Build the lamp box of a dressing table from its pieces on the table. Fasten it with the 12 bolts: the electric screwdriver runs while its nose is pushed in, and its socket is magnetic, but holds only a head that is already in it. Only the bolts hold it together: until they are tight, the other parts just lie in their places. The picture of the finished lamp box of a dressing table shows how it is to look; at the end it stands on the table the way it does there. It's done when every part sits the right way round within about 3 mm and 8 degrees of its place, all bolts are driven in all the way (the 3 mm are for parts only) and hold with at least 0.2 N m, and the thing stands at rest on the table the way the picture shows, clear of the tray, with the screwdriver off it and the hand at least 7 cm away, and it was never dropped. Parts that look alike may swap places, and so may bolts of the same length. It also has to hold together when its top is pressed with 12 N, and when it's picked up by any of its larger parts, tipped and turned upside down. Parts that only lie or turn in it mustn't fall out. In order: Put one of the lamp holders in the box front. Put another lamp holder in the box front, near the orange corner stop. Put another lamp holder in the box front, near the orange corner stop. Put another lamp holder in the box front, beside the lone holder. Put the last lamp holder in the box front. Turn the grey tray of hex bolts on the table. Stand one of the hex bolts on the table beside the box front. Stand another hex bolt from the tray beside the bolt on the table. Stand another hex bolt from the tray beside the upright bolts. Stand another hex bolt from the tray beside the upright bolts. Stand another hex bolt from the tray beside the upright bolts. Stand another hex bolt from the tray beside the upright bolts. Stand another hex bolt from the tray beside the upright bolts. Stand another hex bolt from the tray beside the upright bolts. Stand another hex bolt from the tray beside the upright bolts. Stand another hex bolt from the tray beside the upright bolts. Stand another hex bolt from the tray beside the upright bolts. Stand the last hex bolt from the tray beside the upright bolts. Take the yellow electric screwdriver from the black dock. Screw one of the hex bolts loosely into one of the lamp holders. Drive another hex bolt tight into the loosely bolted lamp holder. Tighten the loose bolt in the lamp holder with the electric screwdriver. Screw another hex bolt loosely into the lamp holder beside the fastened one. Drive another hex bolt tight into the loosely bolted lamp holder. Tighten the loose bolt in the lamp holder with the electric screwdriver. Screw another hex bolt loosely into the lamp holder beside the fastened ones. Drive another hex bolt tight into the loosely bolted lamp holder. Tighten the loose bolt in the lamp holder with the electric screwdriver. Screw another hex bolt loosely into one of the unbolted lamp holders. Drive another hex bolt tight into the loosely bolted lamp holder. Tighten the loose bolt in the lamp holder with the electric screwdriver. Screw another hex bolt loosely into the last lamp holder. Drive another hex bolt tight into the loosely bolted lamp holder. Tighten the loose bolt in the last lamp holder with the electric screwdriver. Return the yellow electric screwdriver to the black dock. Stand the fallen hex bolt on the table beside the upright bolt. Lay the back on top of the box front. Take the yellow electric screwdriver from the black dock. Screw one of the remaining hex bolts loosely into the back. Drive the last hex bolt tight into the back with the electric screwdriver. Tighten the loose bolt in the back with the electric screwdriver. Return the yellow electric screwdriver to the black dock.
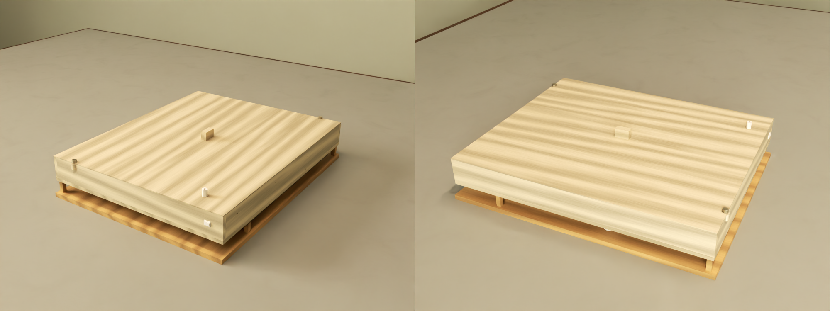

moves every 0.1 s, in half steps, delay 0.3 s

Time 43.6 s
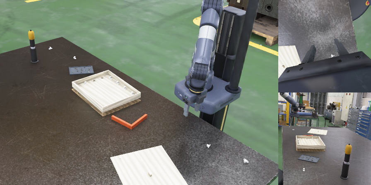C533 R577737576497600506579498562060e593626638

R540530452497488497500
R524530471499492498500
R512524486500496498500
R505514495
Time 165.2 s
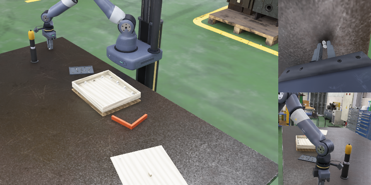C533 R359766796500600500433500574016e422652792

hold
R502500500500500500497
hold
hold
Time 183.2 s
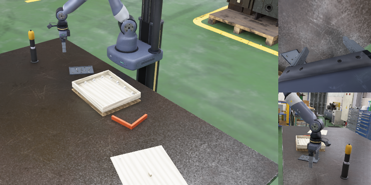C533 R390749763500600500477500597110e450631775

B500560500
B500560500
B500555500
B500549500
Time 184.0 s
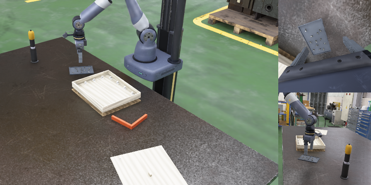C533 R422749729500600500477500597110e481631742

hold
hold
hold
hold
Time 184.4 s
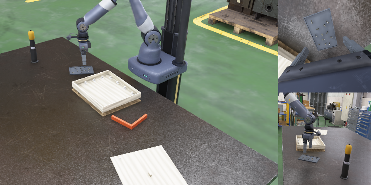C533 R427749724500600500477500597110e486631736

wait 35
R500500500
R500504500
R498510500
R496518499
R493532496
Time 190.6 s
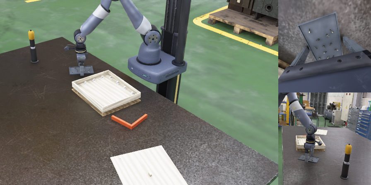C533 R423767722500600500477500597110e473640733

R500500500500500500490
R500500500500500500490
R500500500500500500490
hold
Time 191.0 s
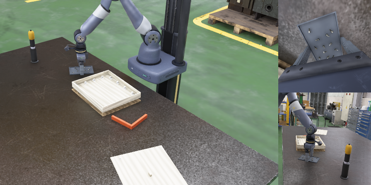C533 R423767722500600500477500597096e473640733

hold
hold
hold
hold
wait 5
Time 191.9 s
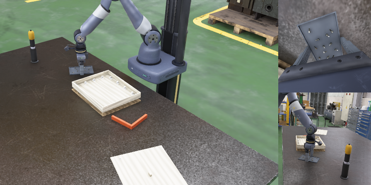C533 R423767722500600500477500597096e473640733

hold
hold
hold
hold
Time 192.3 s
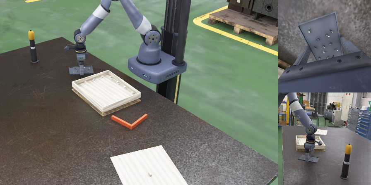C533 R423767722500600500477500597096e473640733

hold
R502498500
R501496502
R501494502
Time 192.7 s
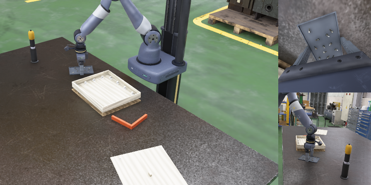C533 R423767722500600500477500597096e473641733

R502492500
R500486500
R500480500
R501480504500492500500
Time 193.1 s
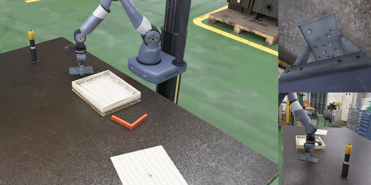C533 R423767722500600500477500597096e473640733

R504480509500478500500
R505484512500466502500
R507490512500458502500
R507496514500456500500
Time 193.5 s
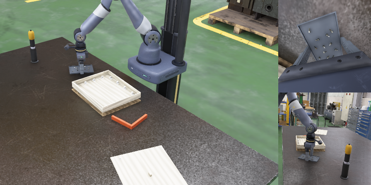C533 R424765722500600500475500597096e474639733

R506496516500456500500
R506494516500456500500
R507494514500454500500
R507494514500454500500
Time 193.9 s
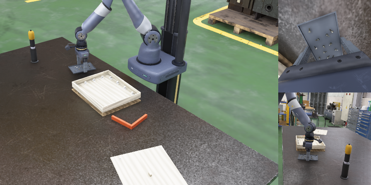C533 R425764725500600500447500585096e476638735

R507496514500456500500
R506494516500454500500
R507494514500454500500
R507494514500456500500
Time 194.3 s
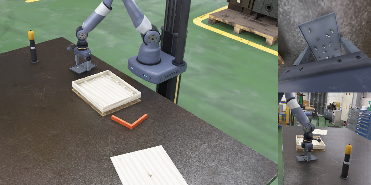C533 R426764728500600500421500562096e476638736

R507496514500456500500
R507496514500458500500
R507498512500464500500
R506500510500476502500
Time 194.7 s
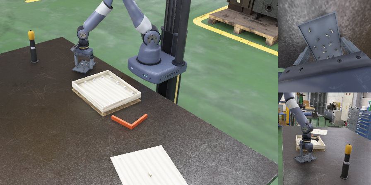C533 R427764731500600500405500530096e476637738

R503504505
R502504500500498500500
R502502500
R502498500
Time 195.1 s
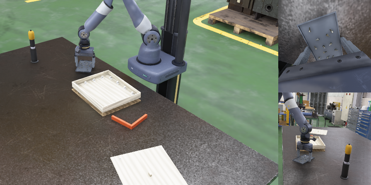C533 R428765733500600500400500504096e476637739

R502498500
hold
hold
R500498500
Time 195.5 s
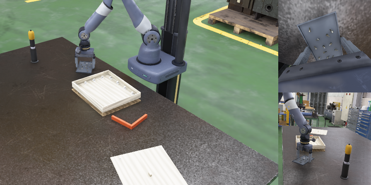C533 R428767733500600500400500503096e475638739

hold
hold
hold
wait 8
R500504500500498500514
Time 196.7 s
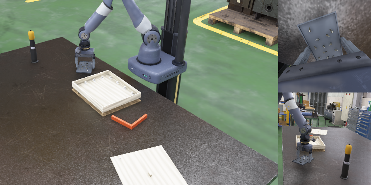C533 R428767733500600500400500503096e475638739

hold
hold
hold
hold
R504504501
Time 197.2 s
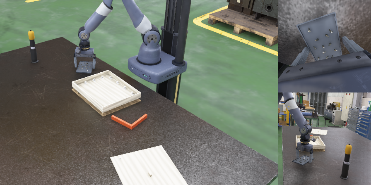C533 R428767733500600500400500503109e475638739

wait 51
R502502500
R502500500
R502494500
R502484500500500500460
R504476501502500499460
R504470501509500498460
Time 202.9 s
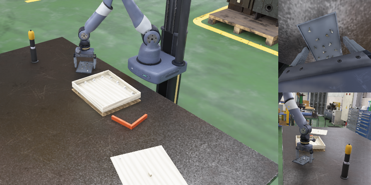C533 R428767733500600500400500503110e475638739

R502474499517498496460
R502480499525498492460
R502486500531498489460
R502490500533498491460
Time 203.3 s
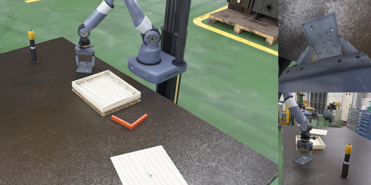C533 R429761733501600504400501502084e478636739

R502494500534496494460
R502496500534496496468
R502496499533498498500
R502496499533498500500
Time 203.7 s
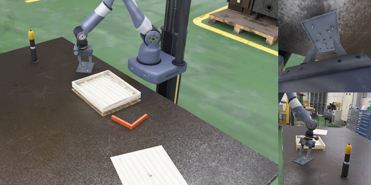C533 R429759733507596527400507502048e478637732

R502496500534496502500
R502496500534496504500
R502496500534496506500
R502498500534496506500
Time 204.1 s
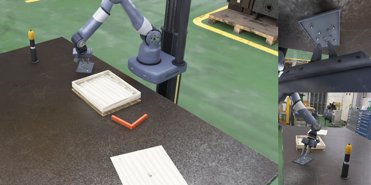C533 R429758733508586551400508501020e475641724

R502500500534494506500
R502502500531494508500
R504506501529494507500
R504510501524494504500
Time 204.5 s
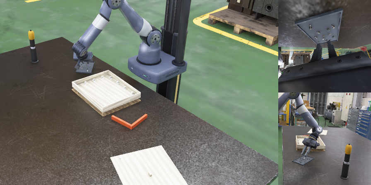C533 R429757733503570571400504500020e472647716

R502510500516496502500
R501506502
hold
hold
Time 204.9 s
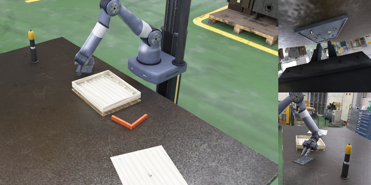C533 R430759732497555583400500496020e469654708

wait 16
R500500502500500500490
R499504506
R498508510
R500508510
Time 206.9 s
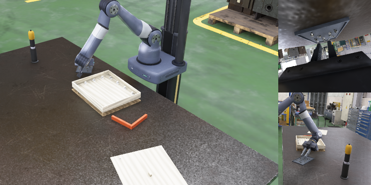C533 R430760733496554584400500496020e469655707

R500508510
R499512506
R500514502
R500510500
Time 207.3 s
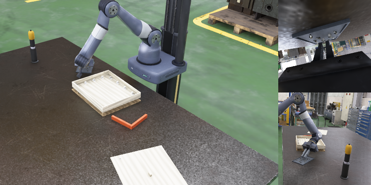C533 R429761734496554584400500496010e468656707

hold
hold
R501500502
hold
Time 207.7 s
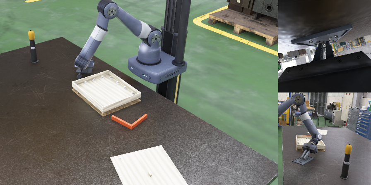C533 R429764735496554584400500496010e466658707

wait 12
R500498500500500500497
hold
R502500500500500500497
hold
hold
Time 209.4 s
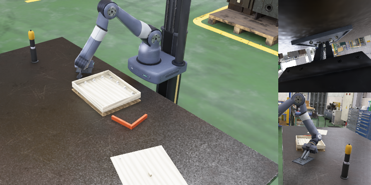C533 R429764735496554584400500496007e466658707

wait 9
R500498502
R500496502
R501492502
R502486500
R500480500498500501500
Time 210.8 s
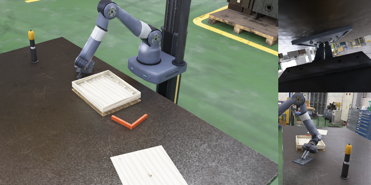C533 R429764734496554584400500496006e466658707

R498476491491502502500
R494480474473506500500
R488486454457510498500
R486490439445512497500
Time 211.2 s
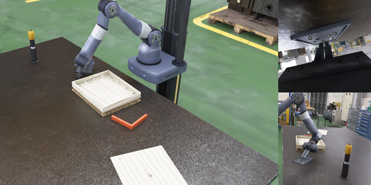C533 R429761734496554584400500495006e468656707

R484496430439510498500
R484500428437508497500
R481502424436506499500
R480502421436506501500
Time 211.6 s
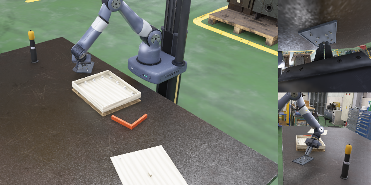C533 R427758725502576565400501502006e472648713

R479504415436506503500
R479506407435506507500
R479508408440506508500
R481508424453506509500
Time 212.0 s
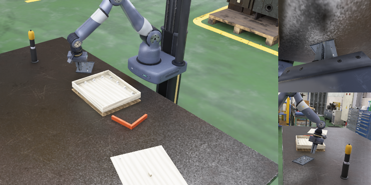C533 R423758709505597524400503506006e475642720

R487512443466506506500
R493516459478504505500
R496518474487502503500
R498518489
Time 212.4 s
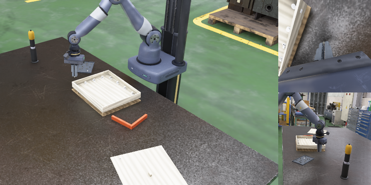C533 R418760690499598482400501509006e474642723

R500516500
R502510500
R502508500
hold
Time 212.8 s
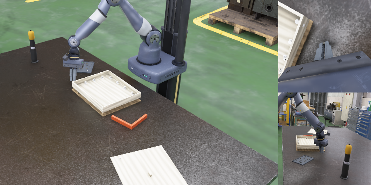C533 R416764683496596471401500512006e471645722

hold
hold
hold
hold
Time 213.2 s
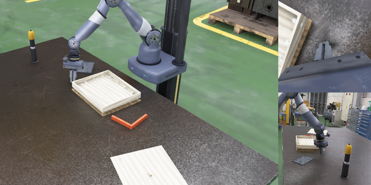C533 R416765683496596471401500511006e470646721

R502500500500500500510
hold
hold
hold
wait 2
